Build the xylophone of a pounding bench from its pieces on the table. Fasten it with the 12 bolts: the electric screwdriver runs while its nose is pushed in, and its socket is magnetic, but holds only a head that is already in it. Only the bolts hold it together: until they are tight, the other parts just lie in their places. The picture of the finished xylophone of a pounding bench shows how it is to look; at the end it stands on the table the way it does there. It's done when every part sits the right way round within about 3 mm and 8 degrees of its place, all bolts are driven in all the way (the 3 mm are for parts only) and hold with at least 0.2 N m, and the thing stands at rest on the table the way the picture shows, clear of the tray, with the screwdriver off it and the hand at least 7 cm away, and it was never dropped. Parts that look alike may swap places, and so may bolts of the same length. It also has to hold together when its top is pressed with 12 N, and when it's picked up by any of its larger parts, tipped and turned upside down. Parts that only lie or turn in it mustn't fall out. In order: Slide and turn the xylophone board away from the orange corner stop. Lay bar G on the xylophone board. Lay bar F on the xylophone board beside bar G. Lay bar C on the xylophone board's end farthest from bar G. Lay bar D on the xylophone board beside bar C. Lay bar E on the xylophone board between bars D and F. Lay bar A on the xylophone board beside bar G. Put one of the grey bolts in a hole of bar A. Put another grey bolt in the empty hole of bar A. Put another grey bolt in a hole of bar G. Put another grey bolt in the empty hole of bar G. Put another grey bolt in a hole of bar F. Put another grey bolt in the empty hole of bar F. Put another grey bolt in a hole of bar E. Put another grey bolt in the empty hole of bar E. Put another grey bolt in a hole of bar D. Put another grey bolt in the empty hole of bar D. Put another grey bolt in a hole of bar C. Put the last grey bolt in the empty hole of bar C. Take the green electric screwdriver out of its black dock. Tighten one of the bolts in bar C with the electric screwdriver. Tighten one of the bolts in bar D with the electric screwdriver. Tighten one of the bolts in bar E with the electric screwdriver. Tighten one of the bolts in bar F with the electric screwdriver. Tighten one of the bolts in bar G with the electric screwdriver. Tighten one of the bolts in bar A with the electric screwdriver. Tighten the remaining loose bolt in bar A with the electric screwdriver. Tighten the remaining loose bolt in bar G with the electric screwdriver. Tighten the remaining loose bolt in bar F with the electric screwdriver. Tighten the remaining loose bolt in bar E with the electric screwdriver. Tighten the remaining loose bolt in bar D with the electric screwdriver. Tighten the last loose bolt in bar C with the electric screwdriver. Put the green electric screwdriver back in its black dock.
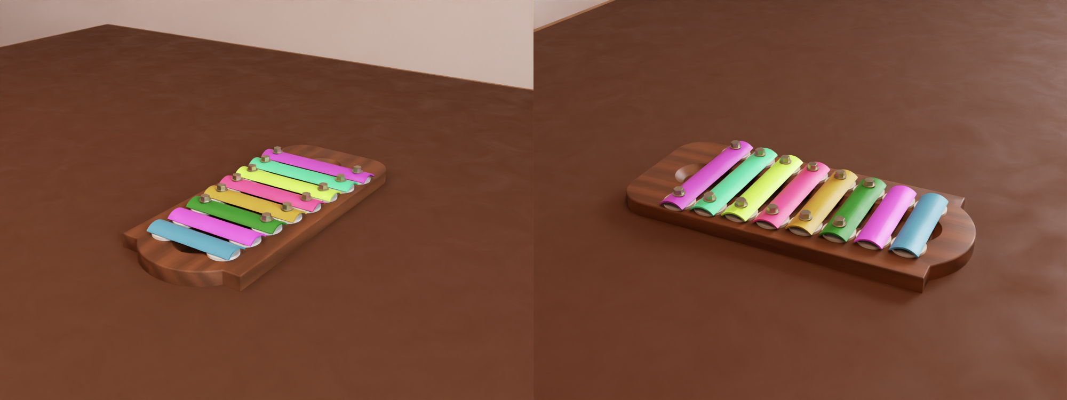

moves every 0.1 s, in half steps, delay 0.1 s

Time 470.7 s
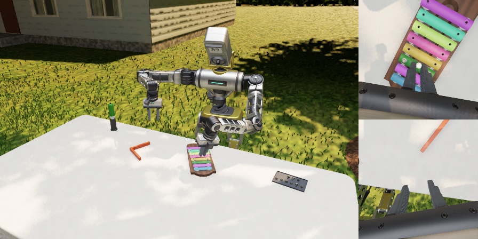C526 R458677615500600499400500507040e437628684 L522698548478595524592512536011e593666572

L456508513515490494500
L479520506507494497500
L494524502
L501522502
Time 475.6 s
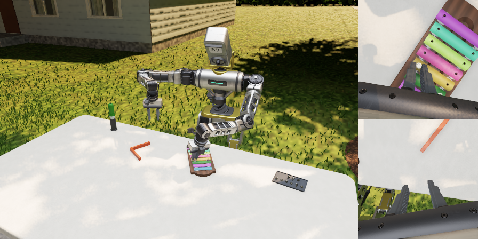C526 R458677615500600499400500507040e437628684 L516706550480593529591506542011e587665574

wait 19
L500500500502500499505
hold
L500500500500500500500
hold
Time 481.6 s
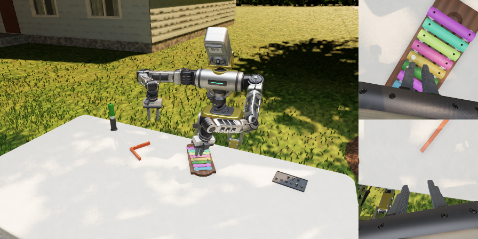C526 R458677615500600499400500507040e437628684 L526700547477595521593515535016e601669572

L592508467468522513500
L591506468468522511500
L592506467468522511500
L594506467468522511500
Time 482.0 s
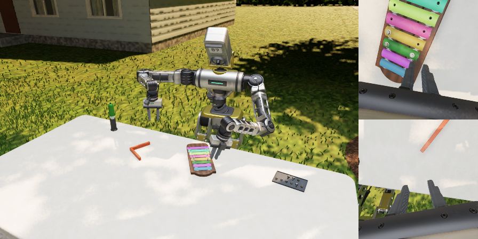C526 R458677615500600499400500507040e437629684 L546701540470595502595530513016e625673574

L599504467467522509500
L600498464466522507500
L602498464465520505500e602484545
L604502465465520503500
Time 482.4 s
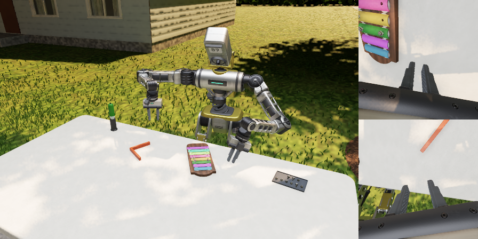C526 R458677615500600499400500507040e437628684 L568701532462591483592536488016e649671583

L601506466465520503500
L596504466465520503500
L594504465464518501500
L594502467461518500500
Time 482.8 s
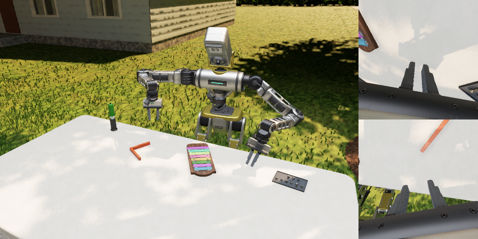C526 R458677615500600499400500507040e437628684 L590702525456583466588532465016e669662595

L594502467461518499500
L592500465462516498500
L586500468465514499500
L580500474467512498500
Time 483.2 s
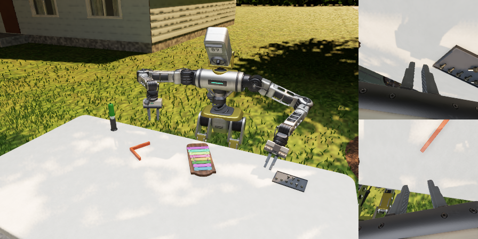C526 R458677615500600499400500507040e437628684 L611703518451571450582519447016e680646603

L575500478469510497500e517474526
L571500478473510496500
L566506482476508494500
L542514487483504496500
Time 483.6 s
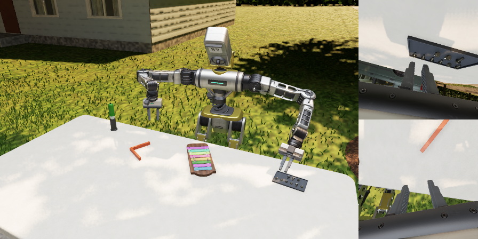C526 R458677615500600499400500507040e437628684 L627703513448560439578504438016e682649611

L517524495493502499500
L503520497
L500514500
hold
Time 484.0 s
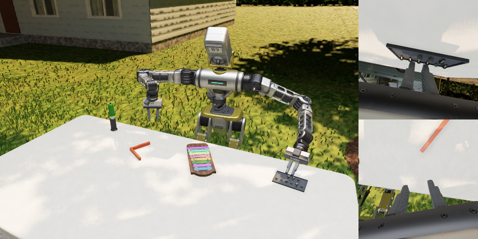C526 R458677615500600499400500507040e437628684 L631706511448557437577500436016e681655612

hold
L498500501
hold
hold
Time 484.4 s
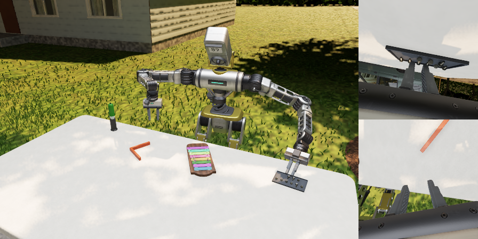C526 R458677615500600499400500507040e437628684 L631707512448557437577500436016e681655612

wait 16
L500502500
L499510503
L499514503
L499512503
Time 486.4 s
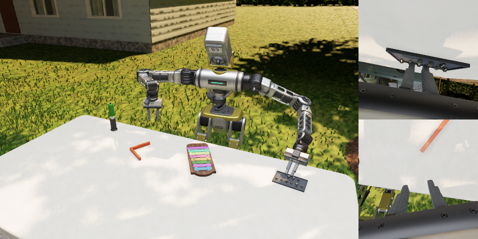C526 R458677615500600499400500507040e437628684 L631709512448557437577500436016e680656613

L498510501
hold
hold
L501500502500502500497
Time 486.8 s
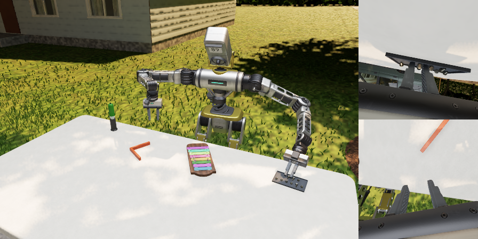C526 R458677615500600499400500507040e437628684 L630710512448557437577500436016e680657613

L501500502500502500497
L502500499500500500497
hold
L500500500500500500497
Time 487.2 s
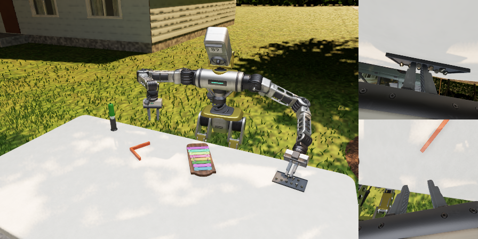C526 R458677615500600499400500507040e437628684 L631710512447557437577500436011e680658613

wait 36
L500498500
L500488500
L500478500
L497470503502500499500
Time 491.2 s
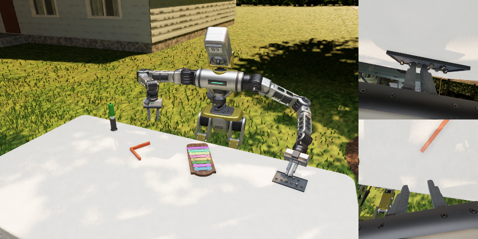C526 R458677615500600499400500507040e437628684 L631708512447557437577500436011e681655613

L485470506507500497500
L460482512514498492500
L438496523520498490500e500410442
L436498528522498491500e492468464
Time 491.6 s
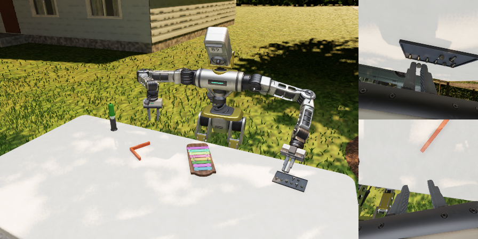C526 R458677615500600499400500507040e437628684 L622704515451565443577502436011e682639605

L442498527524496490500e489536489
L438498527526496490500
L424498530530496488500
L410496534531496486500
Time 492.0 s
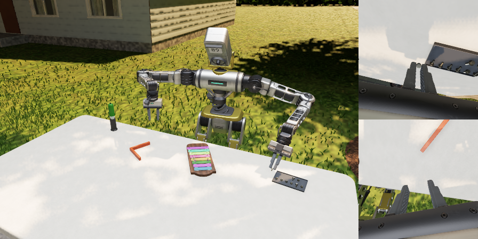C526 R458677615500600499400500507040e437629684 L608703522458579456579508440011e677652601

L406500535532496483500
L406502535532496483500
L409500536532494483500
L413496537534494482500
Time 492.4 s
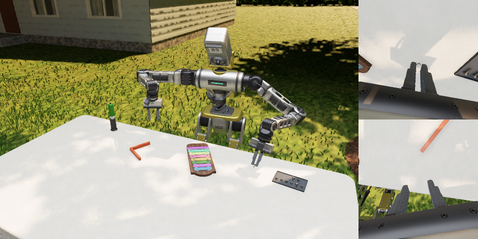C526 R458677615500600499400500507040e437629684 L587703530471592475583512445011e659666587

L414492539534496482500
L411492540531496481500
L406492540531494481500e388494446
L405494538531494481500e394470445
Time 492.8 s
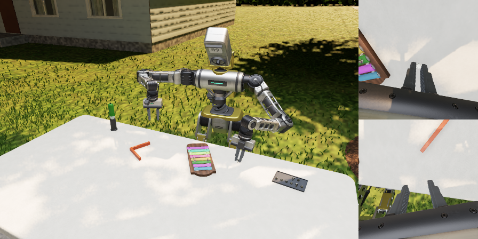C526 R458677615500600499400500507040e437628684 L567701538485599498587512452011e635669574

L407492537531494481500e399454448
L412492538531494481500e399448457
L412488539531494481500e395444469
L416488538529494480500e395444480
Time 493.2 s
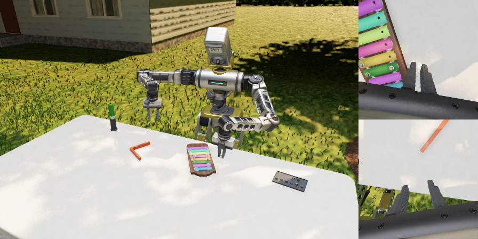C526 R458677615500600499400500507040e437628684 L547700547500598522590509458011e612657564

L428492531522496485500e406450490
L447500519517496489500e427462501
L469514508
L486524501504500499500
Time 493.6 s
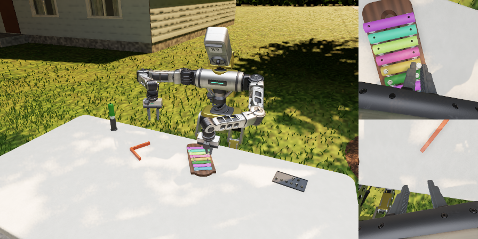C526 R458677615500600499400500507040e437628684 L535700551508594534592506462011e596649564

L496522500
L500514500
L500508500498500501500
hold
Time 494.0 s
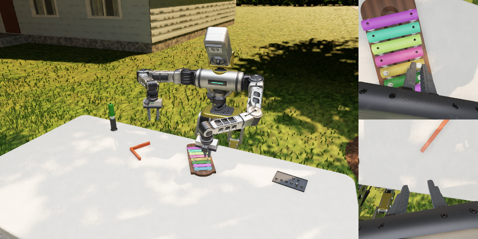C526 R458677615500600499400500507040e437628684 L535703551509593535592506462011e594651564

hold
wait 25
L502502499501500502500
L502504499
L500506500
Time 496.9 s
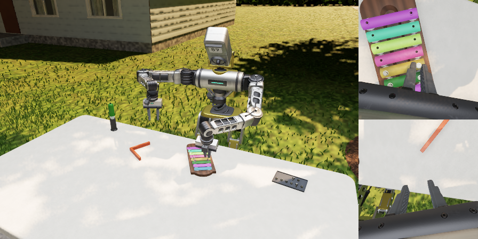C526 R458677615500600499400500507040e437628684 L535704551508593535592506462011e595651564

hold
L500504500
hold
L502504499
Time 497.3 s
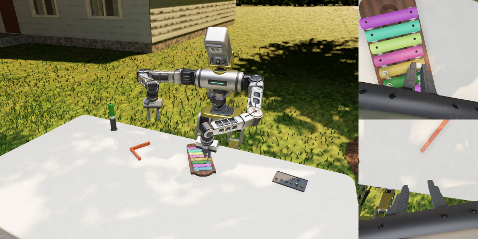C526 R458677615500600499400500507040e437628684 L535705551508593535592507462011e595651565

hold
L500504500
L500506500
L500506500
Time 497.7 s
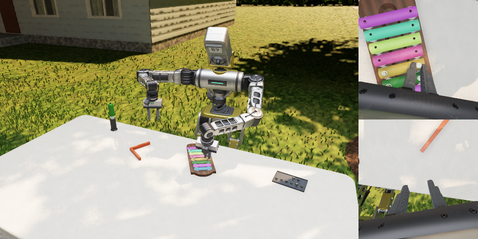C526 R458677615500600499400500507040e437628684 L535705551508593535592507462011e595652565

L500504500
hold
hold
hold
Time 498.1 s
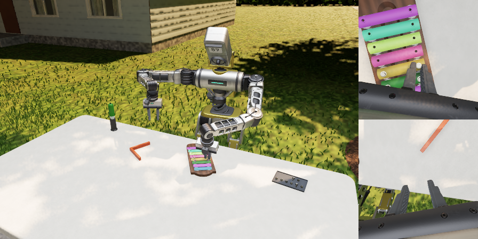C526 R458677615500600499400500507040e437628684 L535706551508593535592507462011e595652565

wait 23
L500500500500500500505
hold
hold
hold
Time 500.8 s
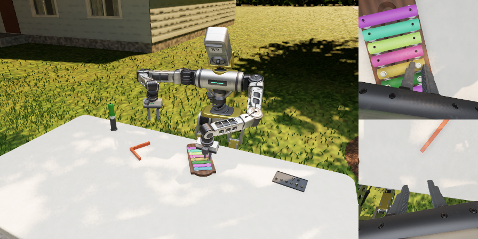C526 R458677615500600499400500507040e437628684 L535706551508593535592507462016e595652565

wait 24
L500498500
L498494501
L500484500
L502476499
L507474497498500501500
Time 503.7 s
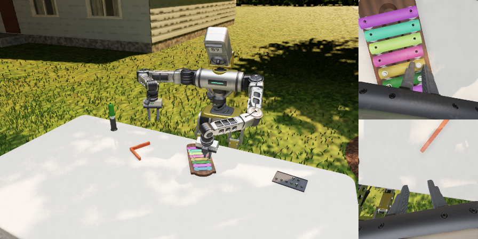C526 R458677615500600499400500507040e437628684 L535704551508593535592507462016e595651564

L517476493495500504500
L540490482487502510500e567494484
L564502470480504514500
L583508465475504519500
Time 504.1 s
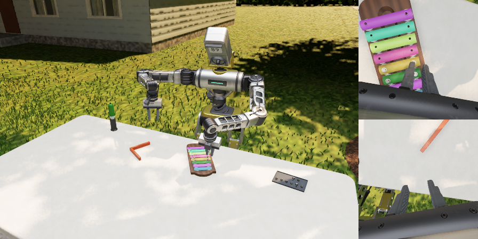C526 R458677615500600499400500507040e437629684 L541700548503596527591508460016e609650561

L592508461471504520500
L598506461471506518500
L598502461471506518500
L598500461471506518500
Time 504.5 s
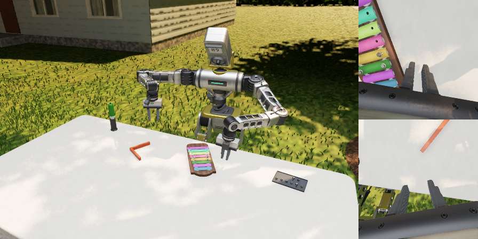C526 R458677615500600499400500507040e437629684 L562702540490599506588512454016e638650565

L598498459468504517500
L595502458468504517500
L594508460470506516500
L593508463470506516500
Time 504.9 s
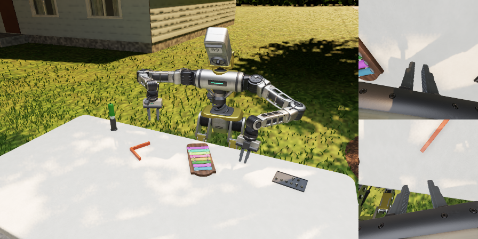C526 R458677615500600499400500507040e437629684 L583702531476596483585512448016e661646578

L593506463468504517500
L594502460468504517500
L595500458468504517500
L593500458467504515500
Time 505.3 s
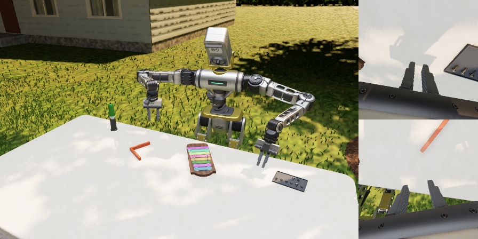C526 R458677615500600499400500507040e437629684 L604703522463585462581509442016e676638593

L589502464469504514500
L571500472477502512500
L552498479481500507500
L542498486483502507500
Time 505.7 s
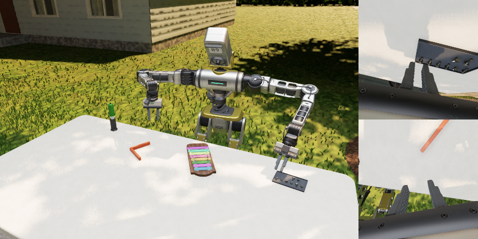C526 R458677615500600499400500507040e437629684 L621703515455572447579505439016e681632600

L542498486483502507500
L539500484485502506500
L533502485489502504500
L532502487491502504500
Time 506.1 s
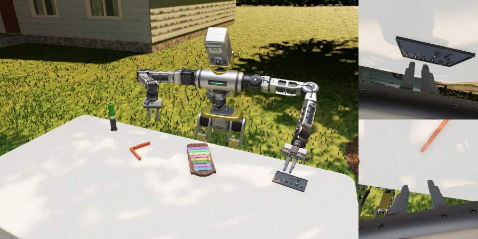C526 R458677615500600499400500507040e437629684 L631703511450562440578502438016e682631601

L530502488489500504500
L522510489491500504500
L510520492
L503518497498500501500
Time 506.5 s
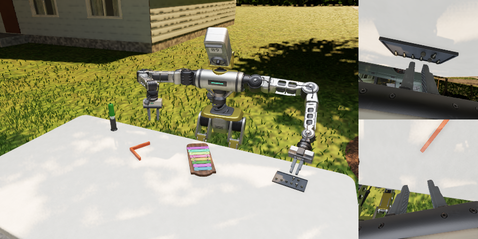C526 R458677615500600499400500507040e437629684 L636705509449558436578500437016e681632601

L500514500498500501500
hold
hold
hold
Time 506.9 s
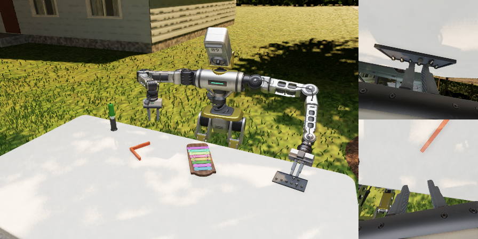C526 R458677615500600499400500507040e437629684 L636707509449557436578500437016e681633600

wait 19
L500502500
L500508500
L500514500
L502514499
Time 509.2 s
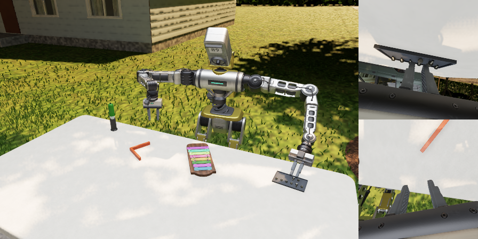C526 R458677615500600499400500507040e437629684 L636709509448557436578500437016e681634600

L502510499
hold
hold
L500500500500500500497
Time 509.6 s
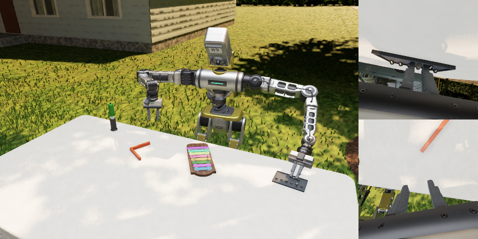C526 R458677615500600499400500507040e437629684 L636710509449557436578500437016e680635599

hold
L500500500500500500497
L500500500500500500497
L500500500500500500497
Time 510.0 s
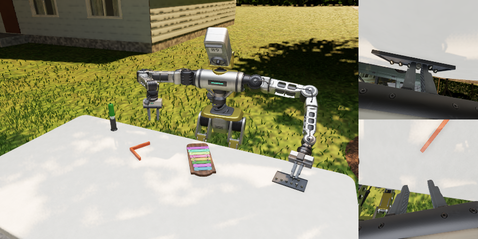C526 R458677615500600499400500507040e437629684 L636710509449557436578500437011e680635599

hold
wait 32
L500494500
L500484500
L496474501499502498500
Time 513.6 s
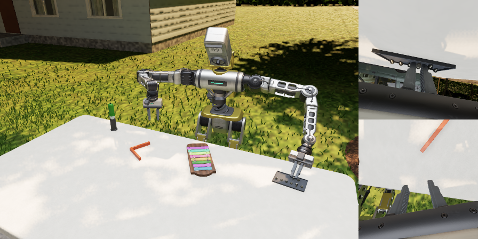C526 R458677615500600499400500507040e437629684 L636708509449557436578500437011e681634600

L493468503500502496500
L487474505499502492500
L480488510498504490500
L477498512498506490500
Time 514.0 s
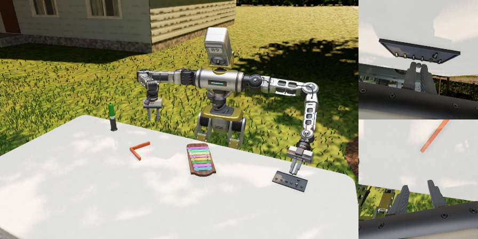C526 R458677615500600499400500507040e437629684 L633703510450559437576495436011e682631601

L477500512498506490500
L477500512498506490500
L477500512498506490500
L474500510498506490500
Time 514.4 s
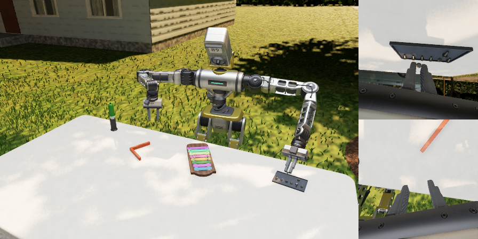C526 R458677615500600499400500507040e437629684 L628703513452562438573488432011e682631602

L470500512499506487500
L471500514499506487500
L472500511497506488500
L472500511497508486500
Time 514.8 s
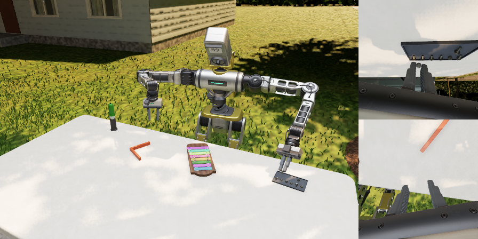C526 R458677615500600499400500507040e437629684 L622703516455566439568481429011e681631601

L472500511497508486500
L467500515498508484500
L441500524499514475500
L412498533497522465500e480530465
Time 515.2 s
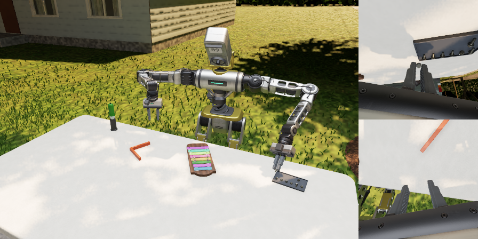C526 R458677615500600499400500507040e437629684 L613703519460571441558470424011e680634599

L403494537494526459500
L403490537496528458500
L407496542499528460500
L407496542500528461500
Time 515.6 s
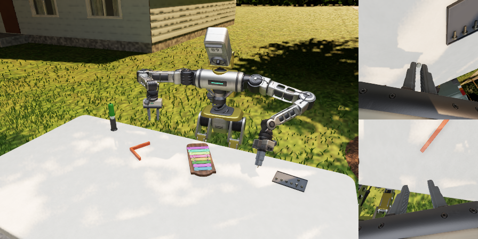C526 R458677615500600499400500507040e437629684 L591702528472579446530454416011e671644587

L407494542501530461500
L406492540501530461500
L408494539504530462500e393522433
L410498538507532463500
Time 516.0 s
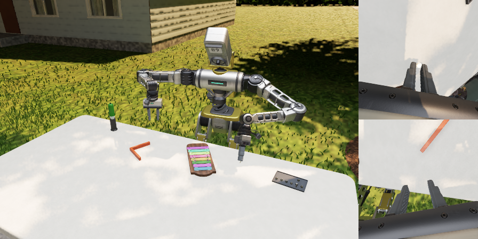C526 R458677615500600499400500507040e437628684 L571701537485587452495451413011e650652572

L410498538507532463500
L409498541507532465500
L406496540508532467500
L405496536510534466500
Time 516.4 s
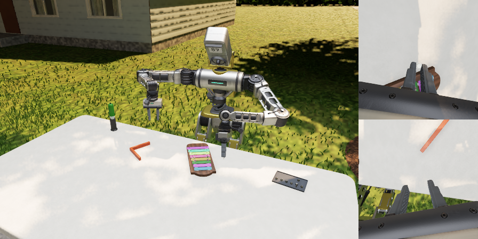C526 R458677615500600499400500507040e437628684 L550700545498591460462462416011e623652563

L409496536513534467500
L412496538513534467500
L407494537513534469500
L405492536514534471500
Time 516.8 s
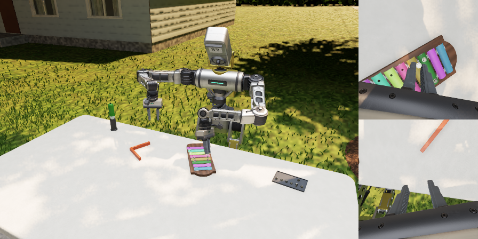C526 R458677615500600499400500507040e437628684 L530699553513594467433484427011e594648564

L416494532514530475500
L432500525512524482500
L458514514509514490500
L483526505503506497500
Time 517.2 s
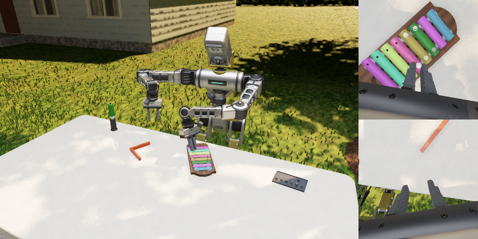C526 R458677615500600499400500507040e437628684 L515699559522594473420501440011e575645571

L496524501
L500516500
L500508500
hold
